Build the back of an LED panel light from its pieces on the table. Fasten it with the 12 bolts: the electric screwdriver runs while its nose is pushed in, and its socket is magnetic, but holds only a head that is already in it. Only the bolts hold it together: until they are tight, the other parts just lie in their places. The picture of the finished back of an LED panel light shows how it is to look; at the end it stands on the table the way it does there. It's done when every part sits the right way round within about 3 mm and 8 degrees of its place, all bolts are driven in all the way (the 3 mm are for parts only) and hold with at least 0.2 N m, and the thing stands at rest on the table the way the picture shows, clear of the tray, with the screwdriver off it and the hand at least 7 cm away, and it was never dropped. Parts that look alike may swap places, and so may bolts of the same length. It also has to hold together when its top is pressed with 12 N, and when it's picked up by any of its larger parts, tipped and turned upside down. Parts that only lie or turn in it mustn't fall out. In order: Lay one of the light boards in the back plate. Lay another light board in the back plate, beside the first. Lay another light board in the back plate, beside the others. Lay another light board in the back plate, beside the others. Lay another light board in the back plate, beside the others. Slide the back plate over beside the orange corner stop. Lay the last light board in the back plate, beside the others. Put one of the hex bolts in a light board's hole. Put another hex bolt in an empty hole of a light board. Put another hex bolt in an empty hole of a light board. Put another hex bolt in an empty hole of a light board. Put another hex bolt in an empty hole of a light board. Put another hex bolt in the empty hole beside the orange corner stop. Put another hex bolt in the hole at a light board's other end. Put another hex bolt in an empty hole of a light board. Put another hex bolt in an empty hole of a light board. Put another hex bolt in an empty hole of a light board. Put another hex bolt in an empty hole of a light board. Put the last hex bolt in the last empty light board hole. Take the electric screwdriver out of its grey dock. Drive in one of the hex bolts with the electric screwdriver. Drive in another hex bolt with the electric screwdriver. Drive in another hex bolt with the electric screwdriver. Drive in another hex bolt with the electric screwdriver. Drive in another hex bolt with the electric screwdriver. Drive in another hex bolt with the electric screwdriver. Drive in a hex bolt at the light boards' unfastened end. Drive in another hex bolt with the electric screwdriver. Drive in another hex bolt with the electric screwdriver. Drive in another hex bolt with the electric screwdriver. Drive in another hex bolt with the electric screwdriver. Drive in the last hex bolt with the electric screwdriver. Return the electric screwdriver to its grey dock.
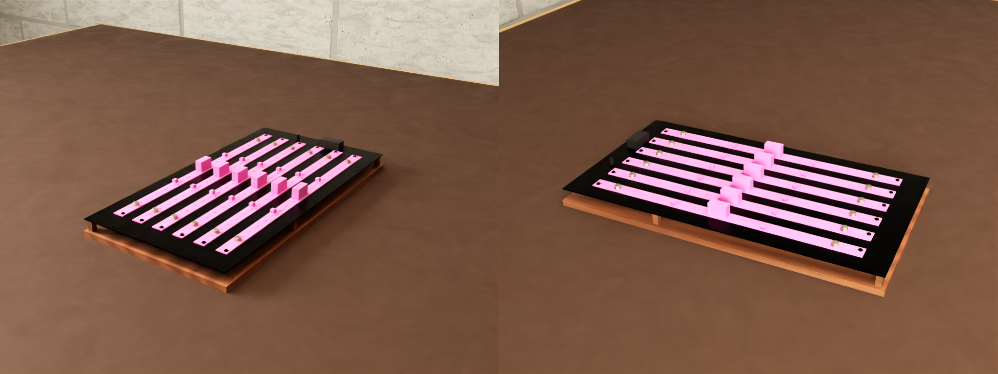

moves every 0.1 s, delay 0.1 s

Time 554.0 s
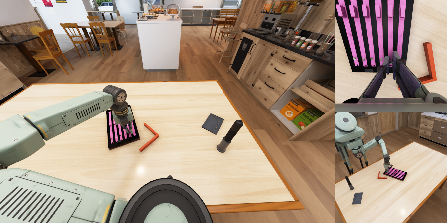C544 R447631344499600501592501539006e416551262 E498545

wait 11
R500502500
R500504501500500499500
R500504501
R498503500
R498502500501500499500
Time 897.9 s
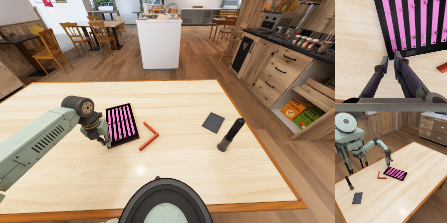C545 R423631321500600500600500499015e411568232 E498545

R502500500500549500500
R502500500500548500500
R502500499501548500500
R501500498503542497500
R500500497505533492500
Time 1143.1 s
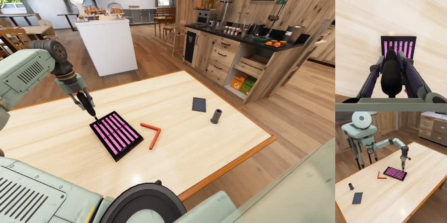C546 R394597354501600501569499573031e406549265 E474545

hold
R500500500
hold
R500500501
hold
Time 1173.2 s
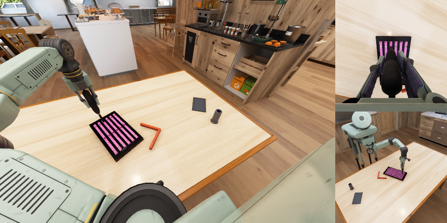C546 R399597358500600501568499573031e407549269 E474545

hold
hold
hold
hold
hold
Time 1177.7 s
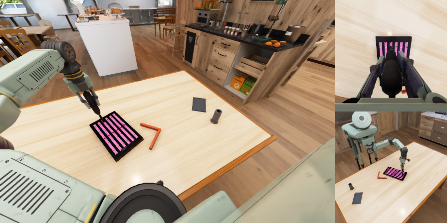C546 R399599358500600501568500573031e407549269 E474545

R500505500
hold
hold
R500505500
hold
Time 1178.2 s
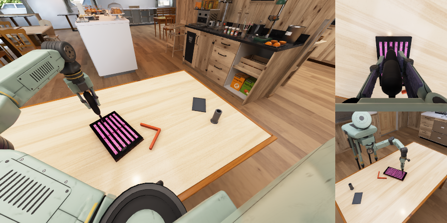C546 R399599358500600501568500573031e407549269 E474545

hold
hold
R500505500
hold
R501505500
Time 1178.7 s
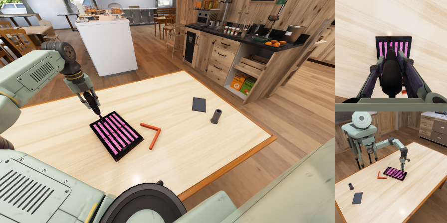C546 R399599358500600501568500573031e407550269 E474545

hold
hold
hold
hold
hold
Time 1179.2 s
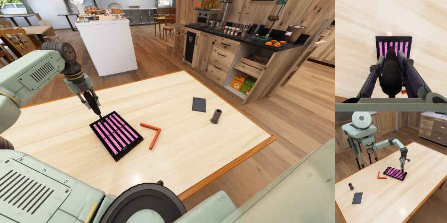C546 R399599358500600501568500573031e407549269 E474545

hold
hold
hold
hold
hold
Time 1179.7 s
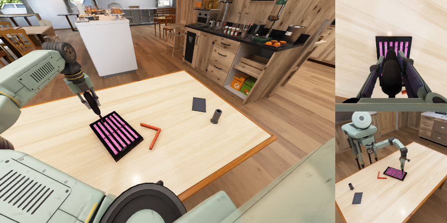C546 R399599358500600501568500573031e407549269 E474545

hold
hold
hold
R500504500
R500502501
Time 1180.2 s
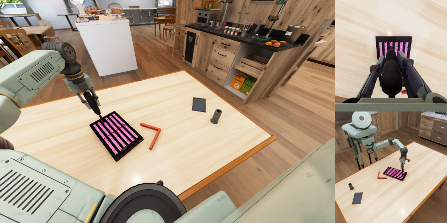C546 R399599358500600501568500573031e407549269 E474545

R501500502499500500500
R504499504498500502500
R509500509494500506500
R513501514490500509500
R516503517487500511500
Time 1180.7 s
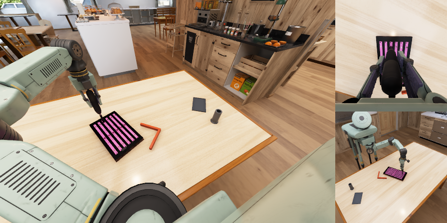C546 R402599362491599491568512573031e412547278 E474545

R517505518486500512500
R516506517487501512500
R514506516488500510500
R510501511493500506500
R506495505
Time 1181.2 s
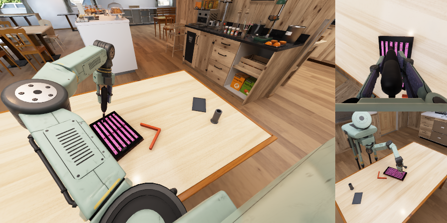C546 R410601370473591469563541566031e425548299 E474545

R499490496506500495500
R495488489512500489500
R490488483516500485500
R490488481518500484500
R492492484515500486500
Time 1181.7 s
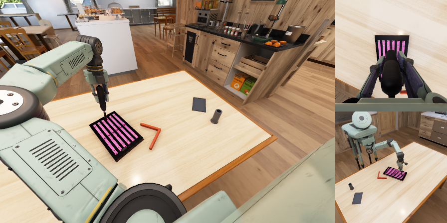C546 R407596365491599490568514572031e414545281 E474545

R494496487511499490500
R497498493506499494500
R499499498502500498500
R500499500
hold
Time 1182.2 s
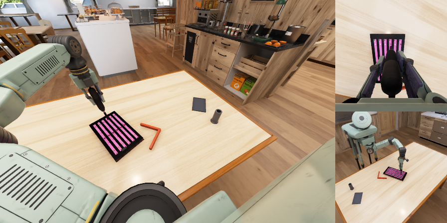C546 R405595361500600501568499573031e409547272 E474545

hold
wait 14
R500499500
R499500501
R498501502
R496501503
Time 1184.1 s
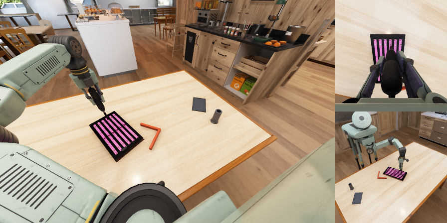C546 R405596362500600501568499573031e409547272 E474545

R495500504
R495500504
R497500503
R498499501
hold
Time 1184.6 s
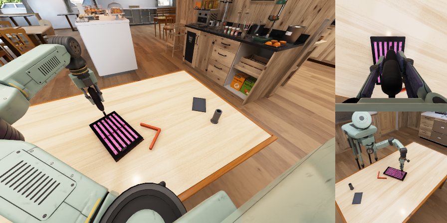C546 R403596363500600501568499573031e409548274 E474545

hold
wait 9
R501500499
R501501499
R500501499
R500501499
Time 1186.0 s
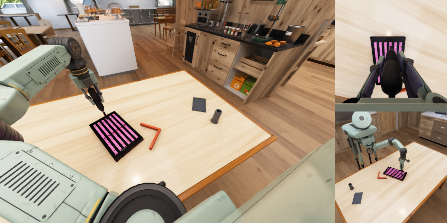C546 R403597363500600501568499573031e409548274 E474545

hold
R500499500
hold
hold
hold
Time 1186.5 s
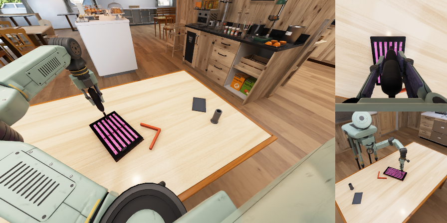C546 R403597363500600501568499573031e409548273 E474545

hold
hold
hold
hold
hold
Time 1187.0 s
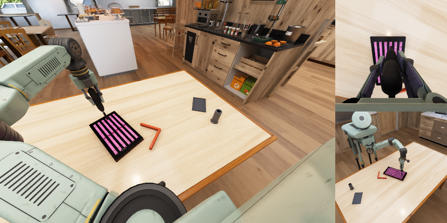C546 R403597363500600501568499573031e409548273 E474545

R500500500
hold
hold
hold
hold
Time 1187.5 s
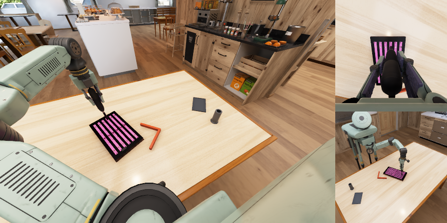C546 R403597363500600501568499573031e409548274 E474545

hold
hold
hold
hold
hold
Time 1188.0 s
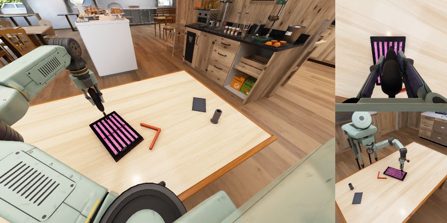C546 R403597363500600501568499573031e409548274 E474545

hold
hold
R501499499
R501498499
hold
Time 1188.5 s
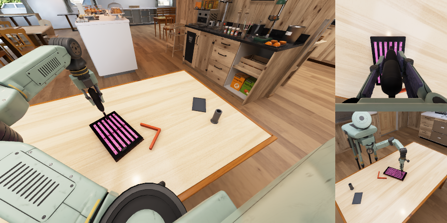C546 R403597363500600501568499573031e409548273 E474545

R500498499
hold
R500499499
R500499499
R500499498
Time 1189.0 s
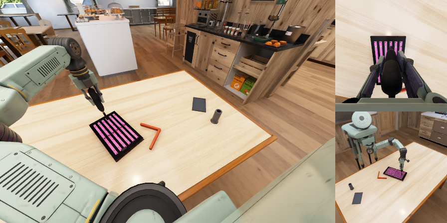C546 R403597362500600501568499573031e409548273 E474545

hold
R501499498
hold
hold
hold
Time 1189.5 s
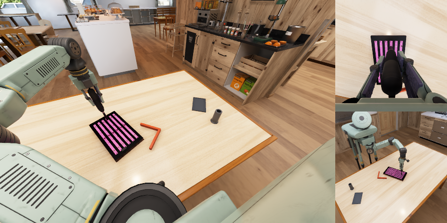C546 R403597362500600501568499573031e409548272 E474545

hold
R500500501
hold
R500500501
R500500501
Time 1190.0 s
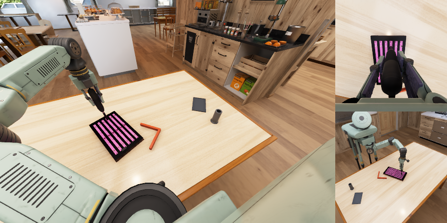C546 R403597362500600501568499573031e409548273 E474545

hold
hold
hold
hold
hold
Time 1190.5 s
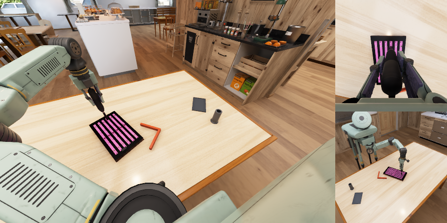C546 R403597362500600501568499573031e409548273 E474545

hold
hold
hold
hold
R500498499
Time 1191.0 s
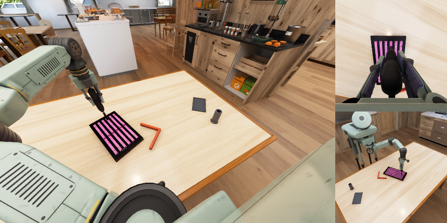C546 R403597362500600501568499573031e409548273 E474545

R502496497
R506495495
R508496495
R505498497
hold
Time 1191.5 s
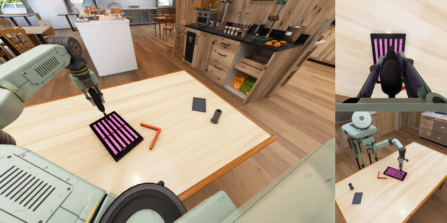C546 R405596360500600501568499573031e409547271 E474545

hold
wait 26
R499499501
R498499502
R496499503
R495499503
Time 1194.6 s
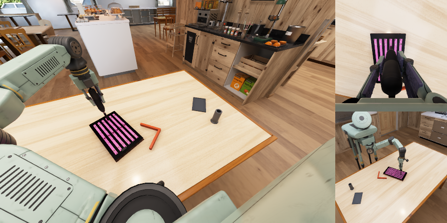C546 R405596361500600501568499573031e409547272 E474545

R495499503
R495499503
hold
hold
R500499500
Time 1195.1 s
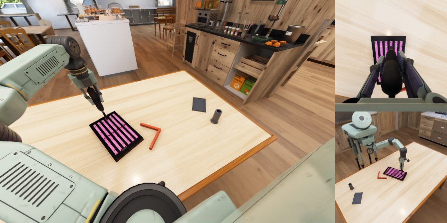C546 R403596362500600501568499573031e409548273 E474545

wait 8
R499499500
R499500499
hold
R500500500
R501501500
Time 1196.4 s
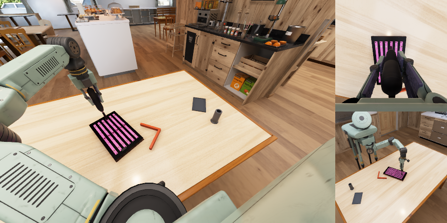C546 R402597362500600501568499573031e409548273 E474545

R501501500
R500500500
hold
hold
hold
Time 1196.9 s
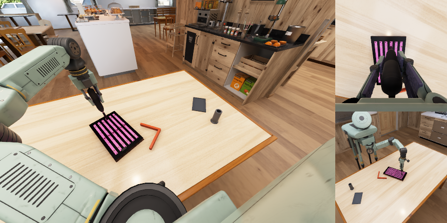C546 R403597362500600501568499573031e409548273 E474545

hold
hold
hold
hold
hold
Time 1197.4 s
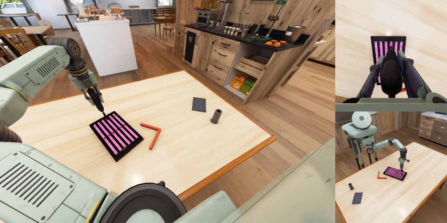C546 R403597362500600501568499573031e409548273 E474545

hold
hold
hold
R501499500
hold
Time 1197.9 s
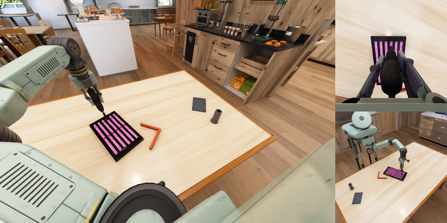C546 R403597362500600501568499573031e409548273 E474545

R502499500
R501499501
R500499502
hold
R499499501
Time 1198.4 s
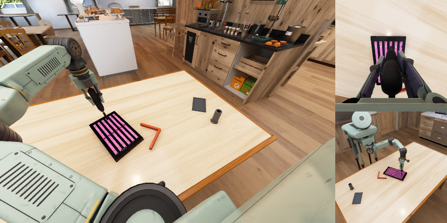C546 R403597363500600500568500573031e409548274 E474545

hold
hold
R500499498
hold
R501499499
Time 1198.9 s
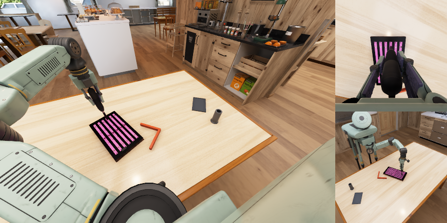C546 R403597362500600501568499573031e409548273 E474545

hold
hold
hold
hold
hold
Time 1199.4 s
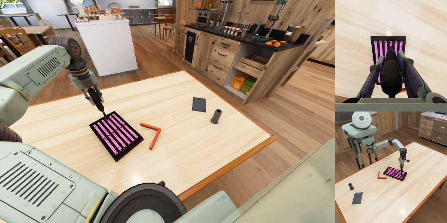C546 R403597362500600501568499573031e409548273 E474545

hold
hold
hold
hold
hold
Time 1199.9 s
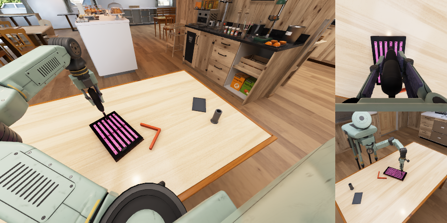C546 R403597362500600501568499573031e409548273 E474545

hold
hold
R500500500
hold
hold
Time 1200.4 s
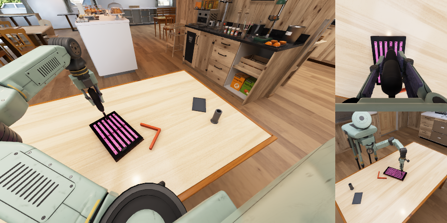C546 R403597362500600501568499573031e409548273 E474545

hold
hold
hold
hold
hold
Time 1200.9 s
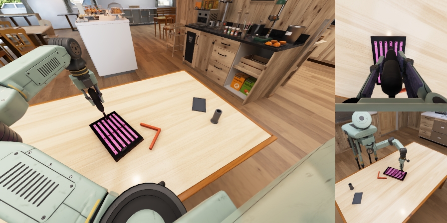C546 R403597362500600501568500573031e409548273 E474545

hold
hold
hold
hold
hold
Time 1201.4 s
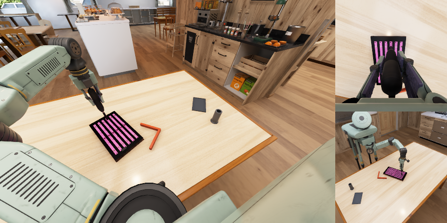C546 R403597362500600501568500573031e409548273 E474545

R501502499
R501504500
R500506500
hold
R500505500
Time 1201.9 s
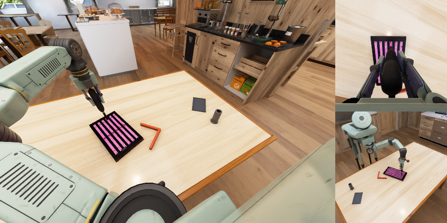C546 R403598362500600501568500573031e409549273 E474545

R500504500
hold
hold
hold
hold
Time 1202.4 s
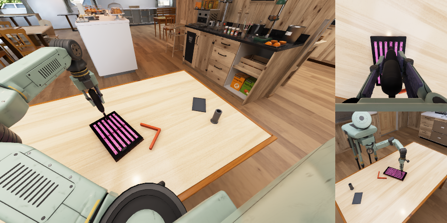C546 R403598362500600501568499573031e409549273 E474545

hold
hold
hold
hold
R500504500
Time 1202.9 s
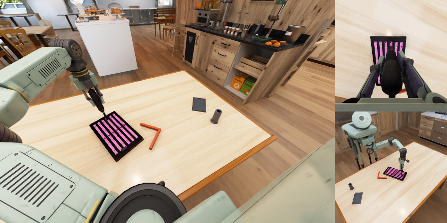C546 R403598362500600501568499573031e409549273 E474545

R500506500
R500507500
hold
hold
R500505500
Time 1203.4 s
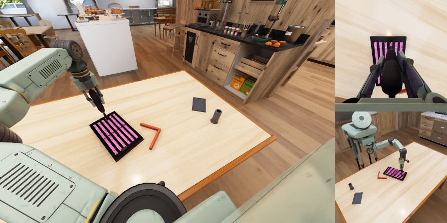C546 R403599362500600501568500573031e408549273 E474545

hold
R500505500
R500506500
hold
R499506500
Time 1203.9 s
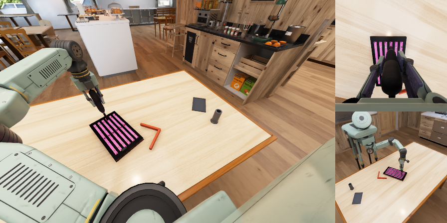C546 R403599362500600501568500573031e408549273 E474545

hold
hold
R500506500
hold
hold
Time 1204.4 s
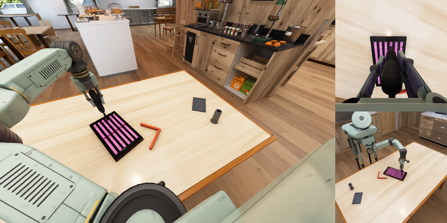C546 R403599362500600501568499573031e408549273 E474545

hold
hold
R500506499
hold
R500506500
